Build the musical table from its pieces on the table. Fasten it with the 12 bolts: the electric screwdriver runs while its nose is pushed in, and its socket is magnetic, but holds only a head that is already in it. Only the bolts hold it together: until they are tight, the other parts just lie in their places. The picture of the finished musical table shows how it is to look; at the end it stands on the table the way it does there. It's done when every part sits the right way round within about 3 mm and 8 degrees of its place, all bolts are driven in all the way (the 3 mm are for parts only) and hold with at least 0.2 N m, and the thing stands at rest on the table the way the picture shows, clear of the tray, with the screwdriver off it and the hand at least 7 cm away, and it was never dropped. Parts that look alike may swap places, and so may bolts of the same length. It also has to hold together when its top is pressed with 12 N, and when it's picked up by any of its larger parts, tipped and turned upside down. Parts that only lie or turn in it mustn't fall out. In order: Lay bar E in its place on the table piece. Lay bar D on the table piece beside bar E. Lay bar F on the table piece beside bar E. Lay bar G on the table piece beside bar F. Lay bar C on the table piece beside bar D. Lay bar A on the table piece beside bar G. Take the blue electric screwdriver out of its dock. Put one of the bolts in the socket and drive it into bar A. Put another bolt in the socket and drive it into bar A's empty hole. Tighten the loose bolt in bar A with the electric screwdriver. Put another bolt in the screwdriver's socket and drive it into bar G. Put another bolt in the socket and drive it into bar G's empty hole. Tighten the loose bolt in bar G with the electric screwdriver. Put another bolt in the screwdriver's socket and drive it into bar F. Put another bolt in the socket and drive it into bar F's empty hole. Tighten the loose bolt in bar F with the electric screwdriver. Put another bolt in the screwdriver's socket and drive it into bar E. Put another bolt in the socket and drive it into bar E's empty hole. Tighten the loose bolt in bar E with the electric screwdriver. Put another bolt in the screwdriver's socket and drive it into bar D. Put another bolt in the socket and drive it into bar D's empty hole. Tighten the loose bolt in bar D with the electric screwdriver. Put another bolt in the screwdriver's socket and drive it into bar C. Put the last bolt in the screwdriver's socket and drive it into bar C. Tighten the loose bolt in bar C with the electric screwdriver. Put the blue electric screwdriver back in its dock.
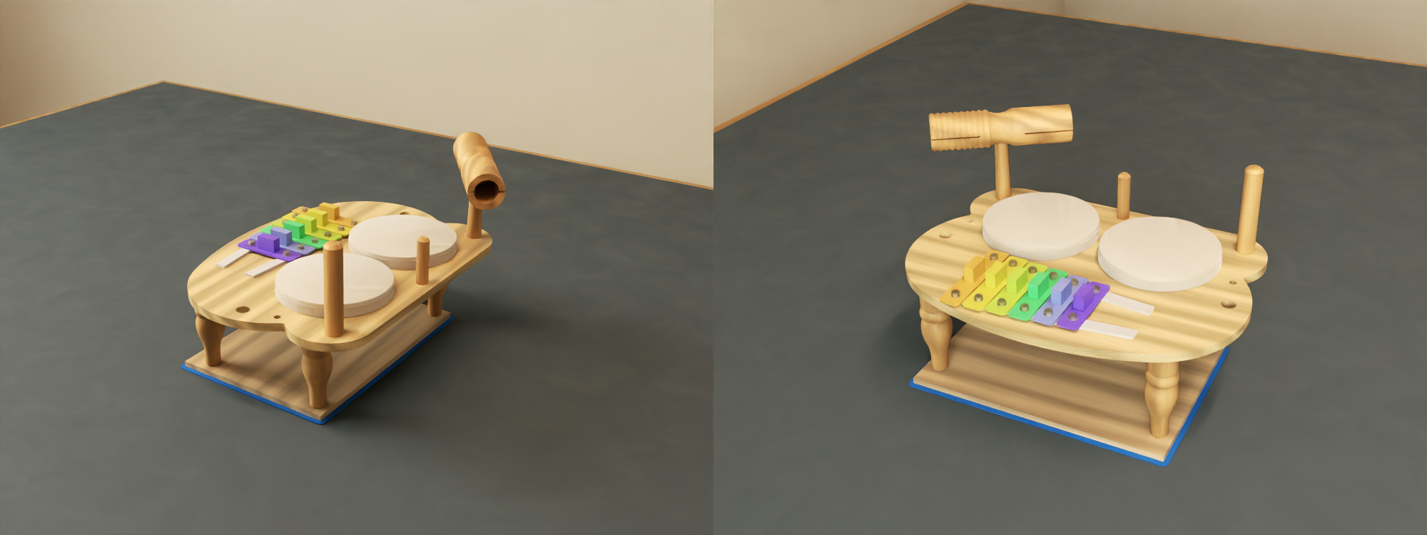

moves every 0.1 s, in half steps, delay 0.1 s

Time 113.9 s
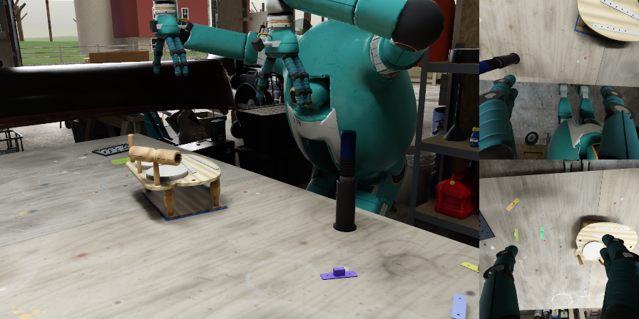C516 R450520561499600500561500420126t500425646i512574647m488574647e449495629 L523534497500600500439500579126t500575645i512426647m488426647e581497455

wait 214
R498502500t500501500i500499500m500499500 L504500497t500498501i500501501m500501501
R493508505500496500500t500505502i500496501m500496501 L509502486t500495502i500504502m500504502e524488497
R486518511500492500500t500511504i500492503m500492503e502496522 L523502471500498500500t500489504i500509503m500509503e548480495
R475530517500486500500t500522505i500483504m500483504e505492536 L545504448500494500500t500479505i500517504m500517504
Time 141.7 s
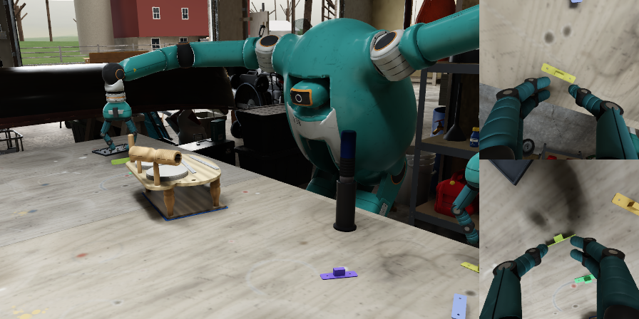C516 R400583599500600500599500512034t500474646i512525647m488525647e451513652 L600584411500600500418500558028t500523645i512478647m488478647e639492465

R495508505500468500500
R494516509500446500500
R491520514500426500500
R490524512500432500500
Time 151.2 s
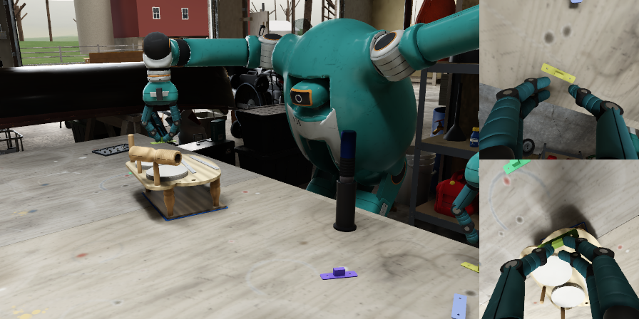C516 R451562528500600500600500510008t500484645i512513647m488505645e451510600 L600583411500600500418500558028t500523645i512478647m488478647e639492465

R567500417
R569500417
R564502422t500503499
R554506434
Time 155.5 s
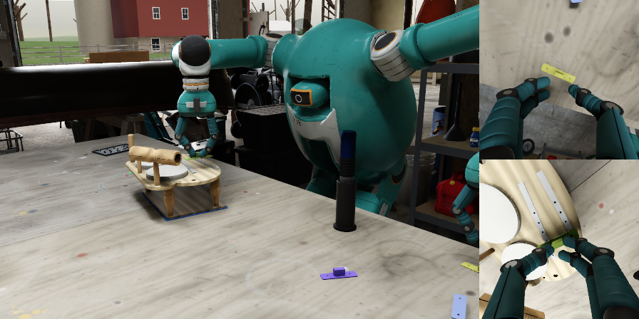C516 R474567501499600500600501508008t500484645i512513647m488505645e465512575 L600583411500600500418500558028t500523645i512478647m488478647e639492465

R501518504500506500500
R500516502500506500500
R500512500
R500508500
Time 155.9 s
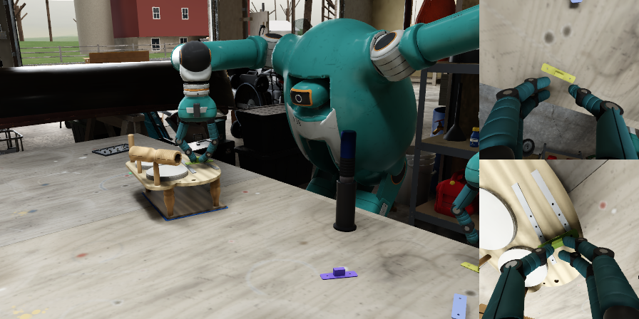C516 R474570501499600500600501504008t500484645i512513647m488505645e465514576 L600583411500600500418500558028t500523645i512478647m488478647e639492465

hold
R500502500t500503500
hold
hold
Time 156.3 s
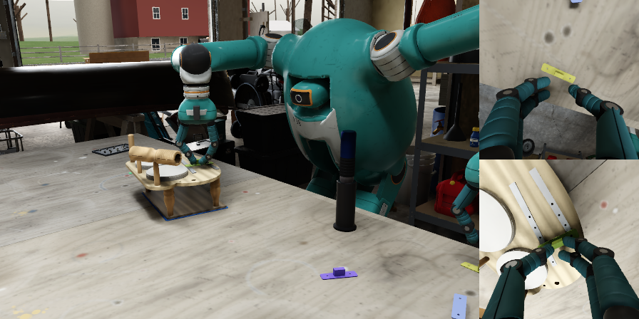C516 R474570501499600500600501504008t500484645i512513647m488505645e465514576 L600583411500600500418500558028t500523645i512478647m488478647e639492465

R500500500t500504499i500494498m500499500
hold
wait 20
Rt500504498
hold
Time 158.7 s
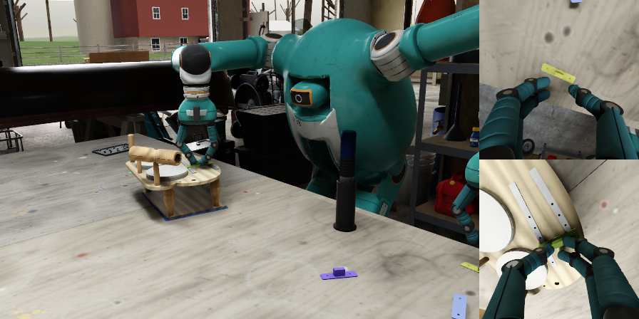C516 R474570501499600500600501504007t500484646i512513647m488504645e465514576 L600583411500600500418500558028t500523645i512478647m488478647e639492465

hold
Rt500504499
hold
R500502500
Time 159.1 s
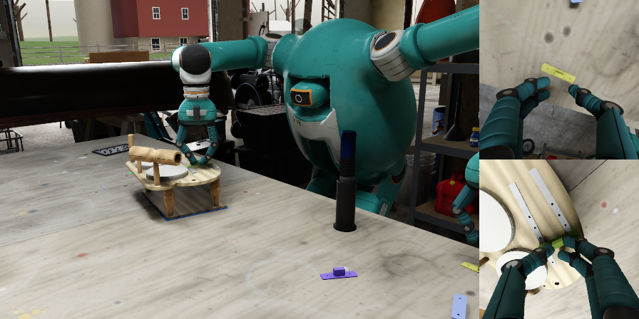C516 R474570501499600500600501504007t500484645i512513647m488504645e465514576 L600583411500600500418500558028t500523645i512478647m488478647e639492465

R500504500
R500506500t500502499i500497499
Rt500500499i500499500
Rt500498500i500503500m500503500
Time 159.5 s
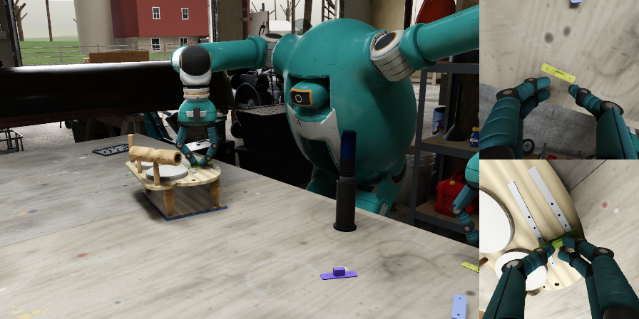C516 R474571501499600500600501504005t500486645i512512646m488504645e465515576 L600583411500600500418500558028t500523645i512478647m488478647e639492465

Rt500495500i500506500m500505500
Rt500494501i500507501m500506501
Ri500507501m500511501
Rt500496501i500506501m500510501
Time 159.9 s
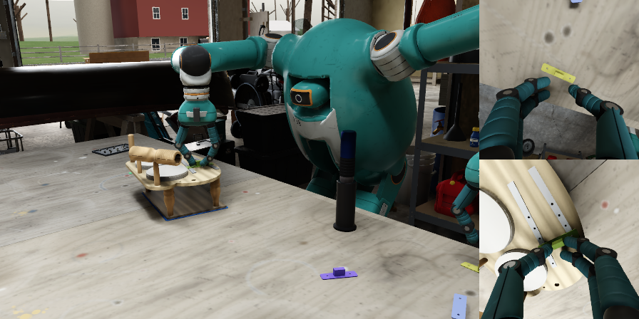C516 R474571501499600500600501504016t500480645i512517646m488511646e465515576 L600583411500600500418500558028t500523645i512478647m488478647e639492465

Ri500506501
R500500500
R500498500t500498500
R500490500t500499500i500503501
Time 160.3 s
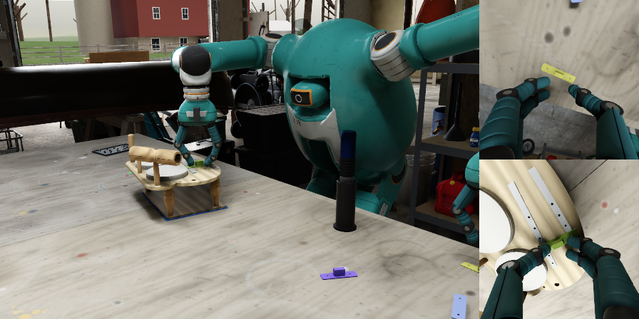C516 R474571502499600500600501504025t500478646i512522647m488518646e465515576 L600583411500600500418500558028t500523645i512478647m488478647e639492465

R500482500t500502500i500501500m500501500
R500476500i500498500
R500472500i500497500
R500476500
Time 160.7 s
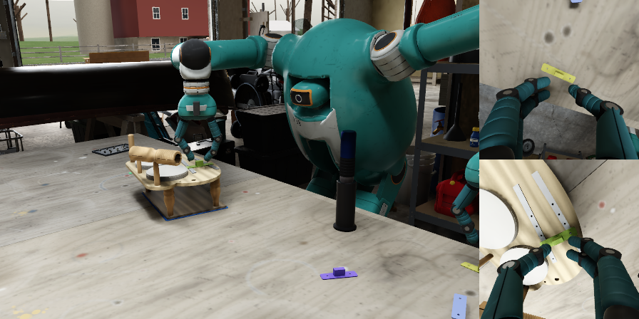C516 R474565501499600500600501504023t500480646i512520647m488519646e465512576 L600583411500600500418500558028t500523645i512478647m488478647e639492465

R502484498
R502490498
hold
hold
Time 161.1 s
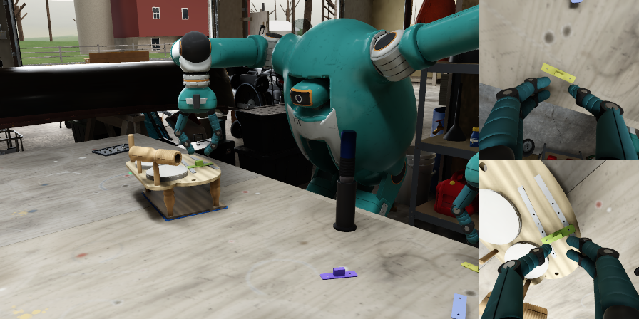C516 R474564501499600500600501504022t500480646i512519647m488519646e465511575 L600583411500600500418500558028t500523645i512478647m488478647e639492465

hold
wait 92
R494500509 L500504500
R484500522 L502512498t500499500i500501500m500501500
R465500542 L501522496t500497499i500502499m500502499
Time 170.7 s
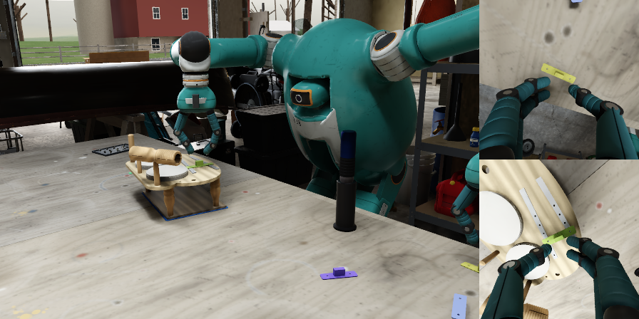C516 R473564503499600500600501504022t500480646i512519647m488519646e463511578 L600585411500600500418500558028t500523645i512478647m488478647e639492465

R448502559t500499500i500501500m500501501 L499532496t500495499i500504499m500504499
R439502573e456494574 L500534498
R436500578m500501500 L502530498500498500500t500501501i500499501m500499501
R434498580 L502524498i500498501m500498501
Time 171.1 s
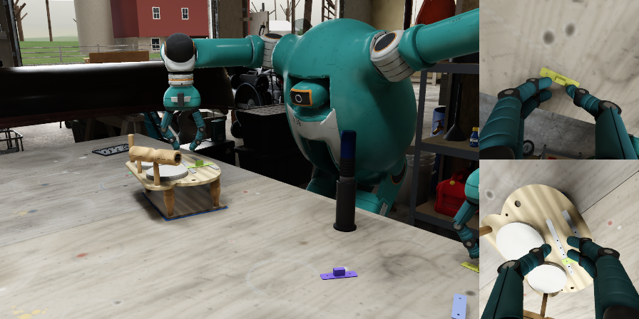C516 R460564518499600500600501504024t500479646i512520647m488520647e454510593 L600591410500600500418500557021t500519645i512481646m488481646e637495463

R433500585t500499500 L502516500
R431504585m500501500 L500508500
R433506585 L500504502
R436508580
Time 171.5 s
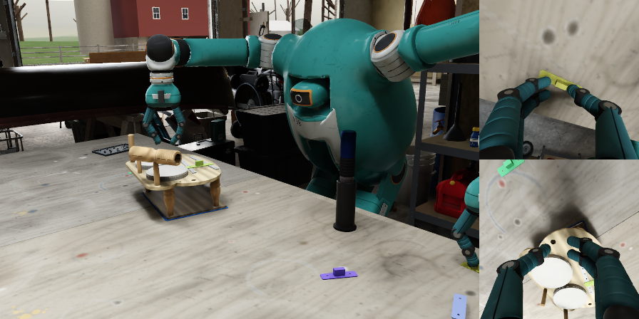C516 R446565537499600500600501504025t500478646i512520647m488520647e448510612 L600594410500600500418500557025t500521646i512480647m488480647e637496462

R438510578t500499500i500501500m500501500 L500500500t500498500i500502500m500502500
R439524575500498500500 Lt500495500i500505500m500505500
R441540571m500501500
R443550570 Lt500495500i500505500m500505500
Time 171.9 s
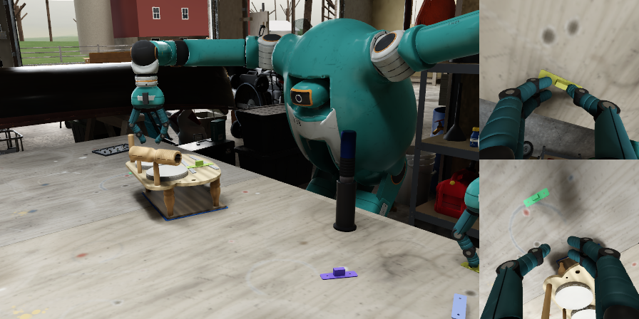C516 R431571556499600499600501505026t500477646i512521647m488521647e447512627 L600594410500600500418500557017t500518646i512484647m488484647e637496462

R443552572 Lt500501500i500505500m500505500
R451550563 Lt500501500i500505500m500505500
R463544548 Li500505500m500505500
R479534529 Li500500499m500505500
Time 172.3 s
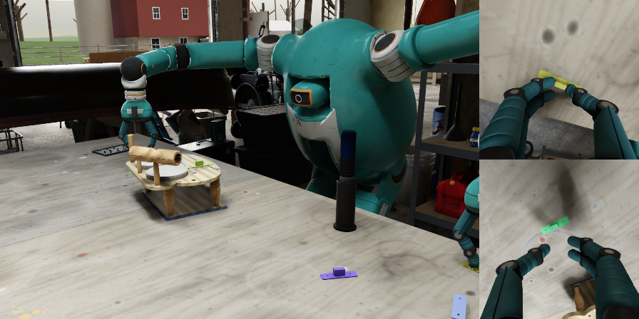C516 R422581567499600500600501505027t500477646i512521647m488521647e448515637 L600594410500600500418500557014t500519646i512487647m488488647e637496462

R492522512 Lm500505500
R498510502 Li500499500m500506500
Lt500498499i500501500m500501499
Lt500495498i500504499m500502498
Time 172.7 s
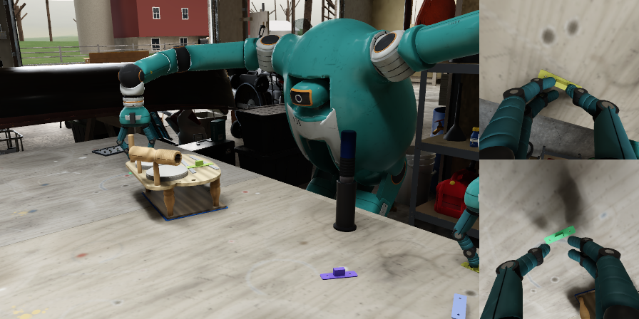C516 R421584569499600500600501505027t500477646i512521647m488521647e448516638 L600594410500600500418500557011t500518645i512487647m488494646e637496462

Lt500494498
Li500505498
R500500500
hold
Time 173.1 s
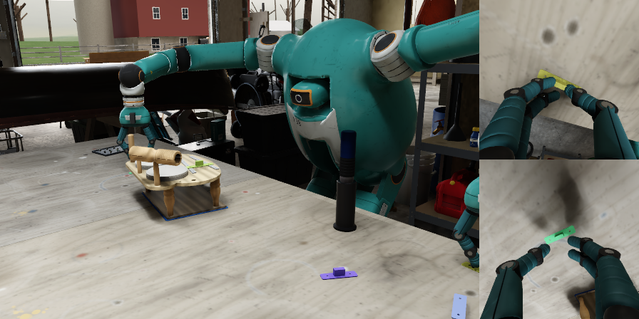C516 R421584569499600500600501505027t500477646i512521647m488521647e448516638 L600594410500600500418500557008t500516645i512487646m488495645e637496462

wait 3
Lt500497499
hold
L500492500
L498482500500502500500
L491462506500508500500
L482444512500514500500
